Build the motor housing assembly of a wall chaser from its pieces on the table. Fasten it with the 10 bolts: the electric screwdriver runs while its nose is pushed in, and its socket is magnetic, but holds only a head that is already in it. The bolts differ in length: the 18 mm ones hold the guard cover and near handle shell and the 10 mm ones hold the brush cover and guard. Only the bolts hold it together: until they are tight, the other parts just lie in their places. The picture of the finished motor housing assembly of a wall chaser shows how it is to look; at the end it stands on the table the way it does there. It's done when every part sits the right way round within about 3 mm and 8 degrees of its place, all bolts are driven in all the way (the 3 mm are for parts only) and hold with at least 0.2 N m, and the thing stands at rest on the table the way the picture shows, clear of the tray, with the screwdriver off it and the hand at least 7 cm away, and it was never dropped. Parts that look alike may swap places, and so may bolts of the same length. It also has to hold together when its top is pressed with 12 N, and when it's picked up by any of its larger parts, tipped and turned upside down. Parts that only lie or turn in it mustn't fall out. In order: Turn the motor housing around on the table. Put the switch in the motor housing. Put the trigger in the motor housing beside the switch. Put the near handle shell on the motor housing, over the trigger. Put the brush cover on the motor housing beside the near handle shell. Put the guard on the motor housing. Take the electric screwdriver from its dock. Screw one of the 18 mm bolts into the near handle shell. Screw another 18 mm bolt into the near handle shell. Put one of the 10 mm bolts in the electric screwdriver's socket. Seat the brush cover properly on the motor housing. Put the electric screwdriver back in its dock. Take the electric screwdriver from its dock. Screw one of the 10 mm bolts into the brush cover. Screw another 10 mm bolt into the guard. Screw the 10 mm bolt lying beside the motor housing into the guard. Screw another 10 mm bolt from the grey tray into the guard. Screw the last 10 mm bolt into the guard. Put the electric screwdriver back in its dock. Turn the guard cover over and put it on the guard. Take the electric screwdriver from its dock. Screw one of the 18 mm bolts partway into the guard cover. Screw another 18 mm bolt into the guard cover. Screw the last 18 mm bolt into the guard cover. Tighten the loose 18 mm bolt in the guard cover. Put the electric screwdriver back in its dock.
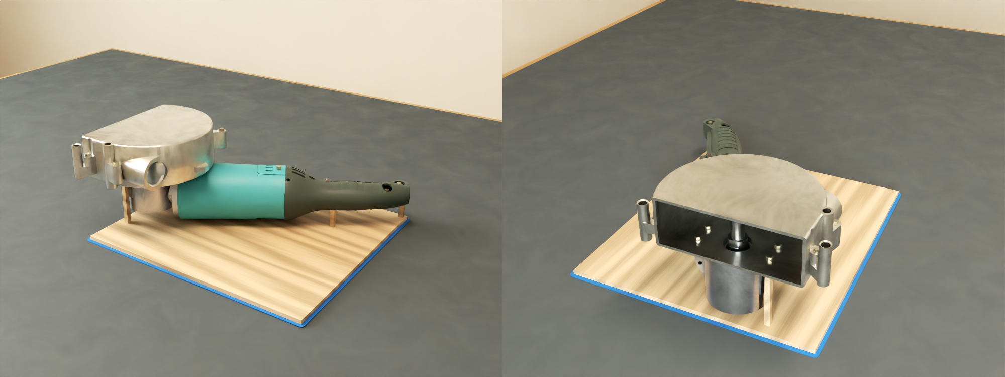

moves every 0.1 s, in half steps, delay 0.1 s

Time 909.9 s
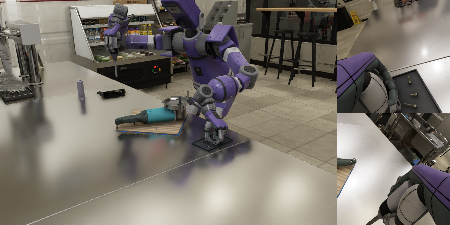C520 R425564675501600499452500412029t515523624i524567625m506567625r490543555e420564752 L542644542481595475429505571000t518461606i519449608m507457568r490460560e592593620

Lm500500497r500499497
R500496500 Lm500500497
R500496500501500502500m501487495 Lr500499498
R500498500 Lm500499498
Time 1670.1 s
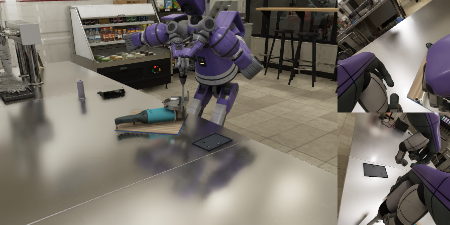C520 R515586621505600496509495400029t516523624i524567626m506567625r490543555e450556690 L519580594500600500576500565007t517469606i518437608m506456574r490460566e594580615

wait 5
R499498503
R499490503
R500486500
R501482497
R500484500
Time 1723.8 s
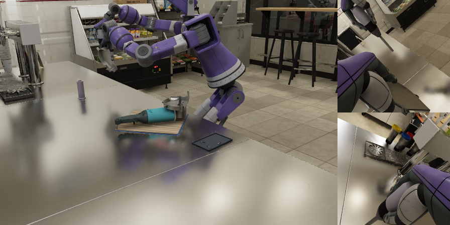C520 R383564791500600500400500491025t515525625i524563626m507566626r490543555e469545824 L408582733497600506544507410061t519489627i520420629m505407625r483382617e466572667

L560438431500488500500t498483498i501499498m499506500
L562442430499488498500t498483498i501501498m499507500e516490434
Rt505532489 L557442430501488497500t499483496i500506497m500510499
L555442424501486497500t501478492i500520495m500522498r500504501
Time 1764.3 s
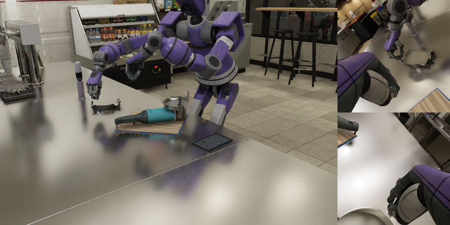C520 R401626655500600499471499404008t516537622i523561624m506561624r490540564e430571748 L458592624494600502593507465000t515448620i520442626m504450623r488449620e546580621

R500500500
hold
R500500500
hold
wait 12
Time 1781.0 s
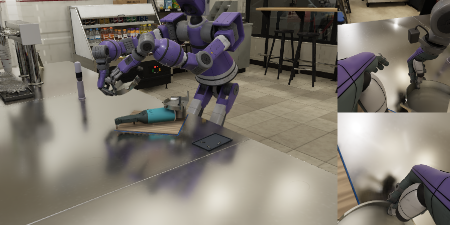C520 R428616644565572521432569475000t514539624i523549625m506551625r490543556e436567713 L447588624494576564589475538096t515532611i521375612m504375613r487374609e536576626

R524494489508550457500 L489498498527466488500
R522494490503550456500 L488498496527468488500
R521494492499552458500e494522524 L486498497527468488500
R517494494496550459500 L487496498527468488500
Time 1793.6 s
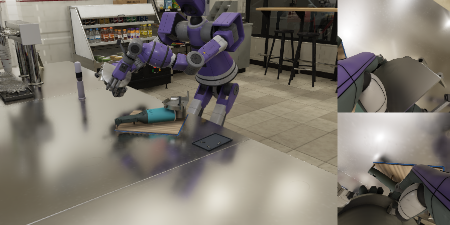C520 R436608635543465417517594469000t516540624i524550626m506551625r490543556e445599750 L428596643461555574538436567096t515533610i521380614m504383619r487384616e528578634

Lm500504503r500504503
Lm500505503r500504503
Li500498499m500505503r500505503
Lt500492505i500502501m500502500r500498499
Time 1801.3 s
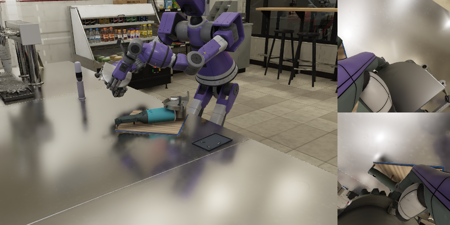C520 R435608635543465417517594469000t516540624i525551626m507551626r490543556e446599751 L428595642461555574538437567096t515513621i521390620m504392626r488395622e528578633

Rt500498500i499501500m499501499
R501498497500500500500t500498500i499501500m499501499
Rt500497500i499502499m500501499
R501500497t500491500i500510499m500508499r500499503 Lr501507502
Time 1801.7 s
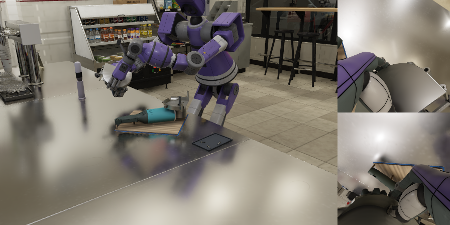C520 R435608635542464417517593469000t515539623i524553626m506554626r490543556e446599751 L428596642462556574538437567096t515513621i522391621m503392626r487395622e528578634

Rt500484501i500514500m500514499r500498506
Rt500482501i500511500m500511500r500497506
Rt500483501m500505500r500499506 Li498509502
Rt500487501r500500504
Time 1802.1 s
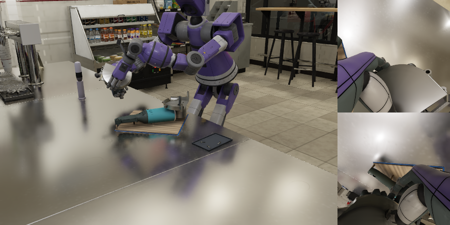C520 R435608635542465417517594469022t515529623i524565626m507566625r490540561e446599750 L428595643462556574538436567096t516513621i522392621m503393626r487395622e528578634

Rt500489501r500500503
Rt500491502 Lt496490502i498507502
Rr500500501 Lm502520501
hold
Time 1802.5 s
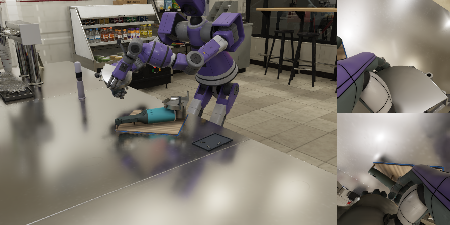C520 R435608635543465417517594469029t515522623i524567625m507567625r490540565e446599750 L428595643462556574538437567096t516513621i522393621m503393626r487395622e528577634

Rt500494501
Rt499495501
Rt499496501 Li498506502
hold
Rt499496501
Rt500496501
Rt500497501 Lt496489502
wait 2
Rt499497501
Lm503520501
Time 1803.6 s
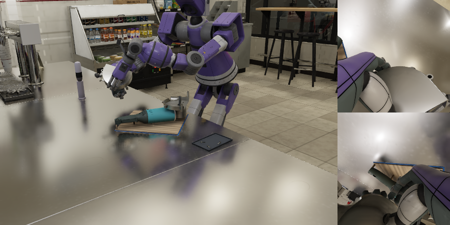C520 R435608635542464417517593469027t515524625i524567625m507567625r490540566e446599750 L429595642462556574538436568096t516513621i522393621m504393626r487395622e528577634

hold
hold
Rt500497500
Lr501508502
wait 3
Rt499498500
hold
Lm502521501
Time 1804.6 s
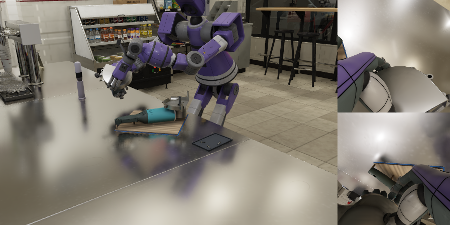C520 R435608635542464417517593469027t515525624i524567625m507567625r490540566e446599750 L429596642462556574538436567096t516513621i522393621m504393626r487395623e528577634

hold
Rt500497500
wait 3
Rt501497501
hold
hold
Rt501498501
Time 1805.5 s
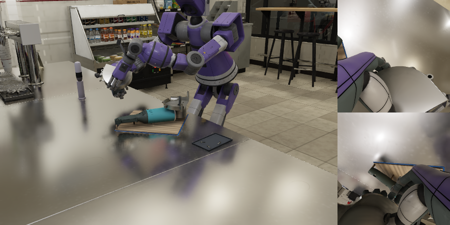C520 R435608635542464417517593469027t515525625i524567625m507567625r490540566e446599750 L428596642462556574538436567096t516513621i521393621m504393626r487395623e528578634

hold
Lm501521501
Lt497490502
hold
hold
hold
hold
hold
hold
Rt501497500
Lm502521501
Li498506502
hold
hold
hold
hold
hold
hold
Rt501498501
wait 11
Rt501497500
hold
hold
hold
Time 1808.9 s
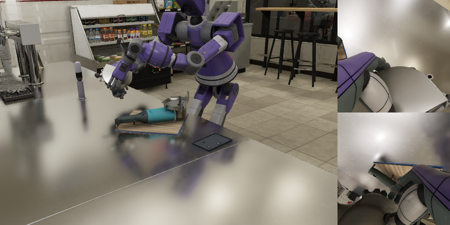C520 R435608635542464417517593469027t515525624i524567625m507567625r490540566e446599750 L428596642462556574538436567096t516514621i521393621m504393626r487395623e528578634

hold
Li498506501
hold
Lr501509502
Rt501498501
Li498505502
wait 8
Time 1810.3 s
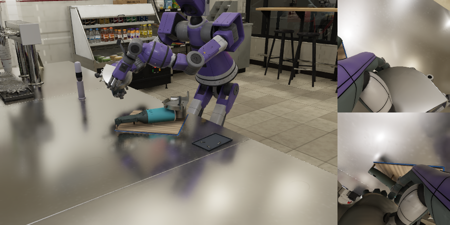C520 R435608635542464417517593469027t515525625i524567625m507567625r490540566e446599750 L428596642462556574538436567096t516513621i521393621m504393626r487395623e528578634

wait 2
Li499505501
hold
R500500500
R499502504
R498504507t501497500
R496506508
R496508512 Lt496490502r501508502
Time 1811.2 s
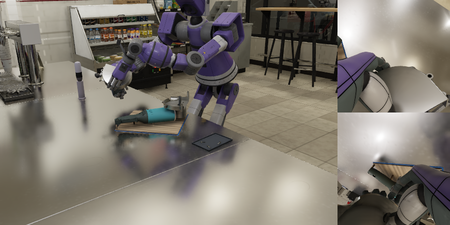C520 R435608636543464417517593469028t516524625i524567625m507567625r490540566e446600751 L428596643462555574538436567096t516514621i521393621m504393626r487395623e528578634

R495510517t500501500
R494512519t499504500
R495514521t499504500
R494518524
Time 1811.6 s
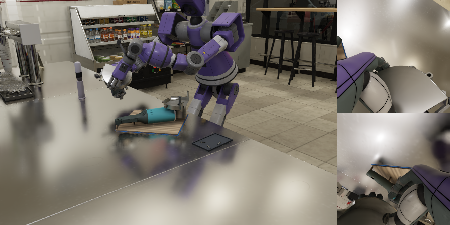C520 R434610639542465417517594469028t516524625i524567625m507567625r490540566e446600753 L428596643462555574538436567096t515514621i521393621m504393626r487395623e528578634

R491522529
R488524532t500501500
R486524533
R490514521
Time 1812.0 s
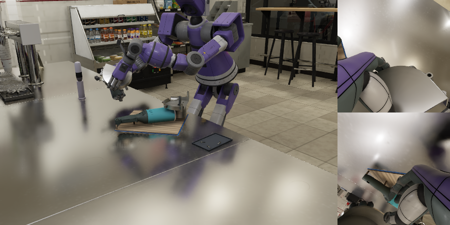C520 R432614645542465417517594469025t515527625i524567625m507567625r490540566e448600757 L428596643461555574538436567096t515514621i520393621m504393626r487395623e528578634

hold
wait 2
Li500504502
hold
Lm501521501
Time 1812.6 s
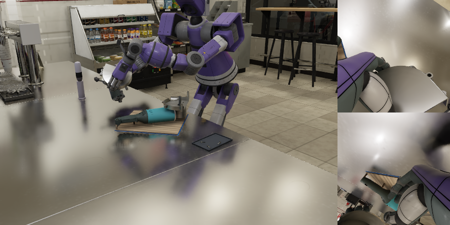C520 R431616648543465417517594469025t515527625i524567625m507567625r490540566e448601759 L428596643461555574538436567096t515514621i521392621m504393626r487395623e528578634

hold
hold
hold
hold
Li500505501
hold
hold
hold
hold
hold
Lt497489502
hold
hold
hold
Lt497490502
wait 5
Li500504501
hold
hold
hold
hold
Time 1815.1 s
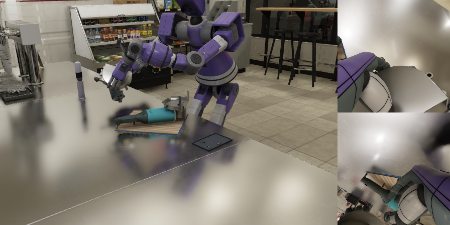C520 R431616648543465417517594469025t515527625i524567625m507567625r490540566e448601759 L428596643462555574538436567096t516514621i521393621m504393626r487395623e528578634

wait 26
L502498499
L509500497497506499500
L521500492493514498500
L531502486489522498500
L542502480486528497500
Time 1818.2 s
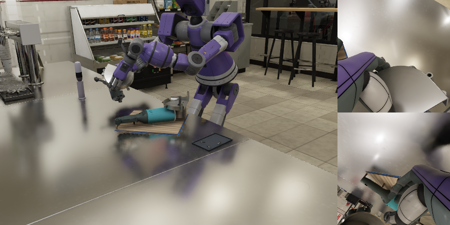C520 R431616648543465417517594469025t515527625i524567625m507567625r490540566e448601759 L433596641469559575543439566096t516514621i521393621m504393626r487395623e530578632

L553502476484534497500
L559500476480536499500i500503501e533490469
L563500475478538499500
L562498477481538501500
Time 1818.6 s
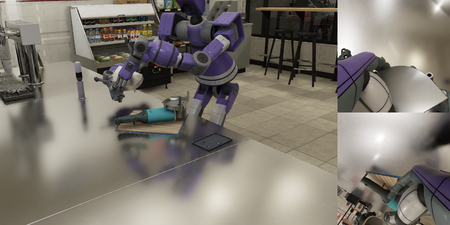C520 R431616648543465417517594469025t515527625i524567625m507567625r490540566e448600758 L444597637487569571558447562096t516514621i521393621m504393626r487395623e535577627

L565502478481540501500
L566500478480540503500
L562498477481538507500
L560498478484538508500
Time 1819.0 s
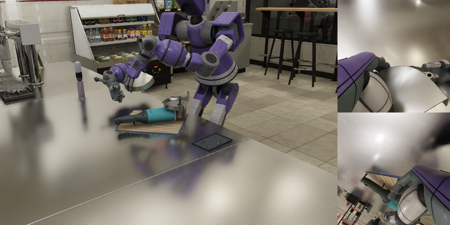C520 R431616648543465417517594469025t515527625i524567625m507567625r490540566e448600758 L459597632505579561575457550096t516514621i521393621m504393626r487395623e544577621

L562502477484538508500
L564502477484538510500
L565502478485538512500
L565502478486538514500
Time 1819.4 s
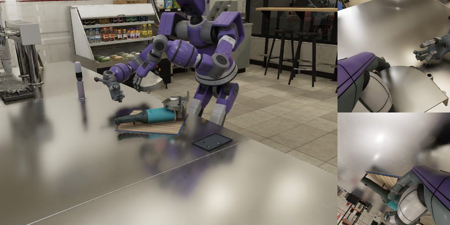C520 R431616648543465417517594469025t515527625i524567625m507567625r490540566e448600758 L473598626514587548590469531096t516514621i521393621m504393626r487395623e555579617

L563504479488538515500
L560506478488538515500r501508501
L558504479491538516500
L560502478492538518500
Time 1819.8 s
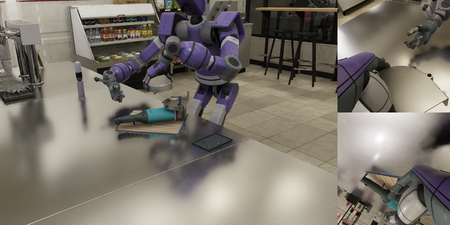C520 R431616648543465417517594469025t515527625i524567625m507567625r490540566e448600758 L488599621514593533599484502096t516514621i522393621m504393626r487395623e572581614

L564504477494538517500
L565506478495538517500
L556512479495534517500
L545518483497526514500e546502502
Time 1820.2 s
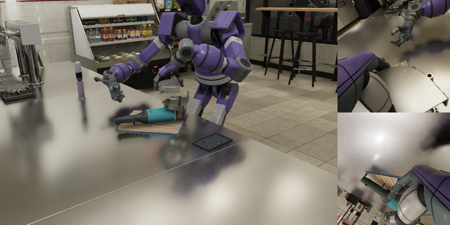C520 R431616648543465417517594469025t515527625i524567625m507567625r490540566e448600758 L502601616509596525597497476096t516514621i522393621m504393626r487395622e585583615

L524520491498514507500
L508518497
L498512501
L498506501
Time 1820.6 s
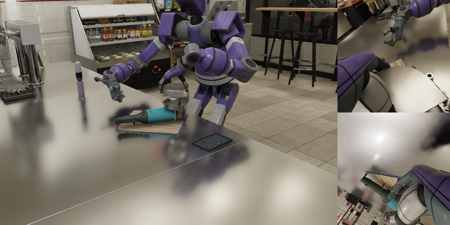C520 R431616648543465417517594469025t515527625i524567625m507567625r490540566e448601759 L505605615508597524595500470096t516514621i522393621m504393626r487395622e588584615

L500504500
hold
L500502500
hold
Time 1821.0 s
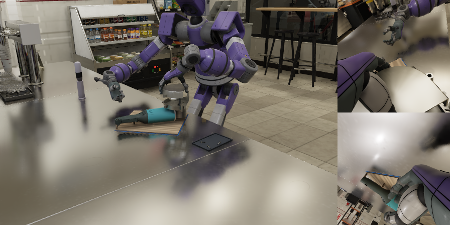C520 R431616648543465417517594469025t515527625i524567625m507567625r490540566e448600759 L505606615508597524595500470096t516514621i522393621m504393626r487395622e588584616

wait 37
Li499502501
hold
hold
Lr501507502
Li500503501
hold
hold
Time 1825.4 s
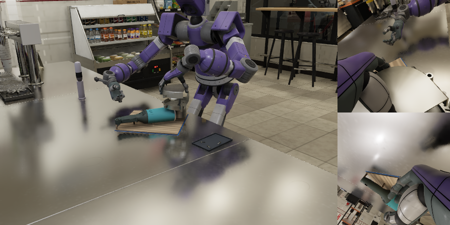C520 R431616648543465417517594469025t515527625i524567625m507567625r490540566e448601758 L505606615508597524595500470096t516514621i521392621m504393626r487395623e588584616

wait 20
Li500502501
hold
hold
hold
hold
L501502502502500499500
L501508504502502499500
L501512504
L501510502
